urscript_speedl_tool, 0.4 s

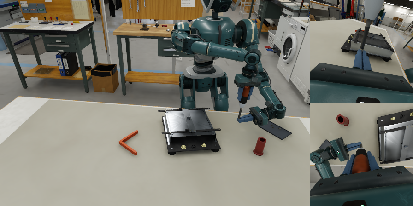R 428 565 942, 0 100 0, -99 0 -11, 34. L 439 705 947, -98 16 -11, -11 0 99, 2. Base. Camera 822, -1 53 85, 100 2 0

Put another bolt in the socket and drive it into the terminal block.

speedl(in_tool([0.000, 0.003, -0.001, 0.00, -0.01, 0.49]), a=5) # right
rq_move(255) # right
speedl(in_tool([0.006, -0.003, -0.003, 0.00, 0.01, 0.00]), a=5) # left
rq_move(254) # left
set_base([0.000, 0.000, 0.000])
